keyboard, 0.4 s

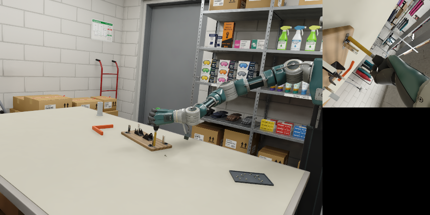R -34 277 1211, -67 11 74, -73 10 -68, 0, tips 35 64 103, 20 38 67, 6 36 67, -9 33 63, -22 31 60. Base. Camera 420, 2 18 98, 100 -9 0

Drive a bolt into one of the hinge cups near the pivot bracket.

> f1 w1
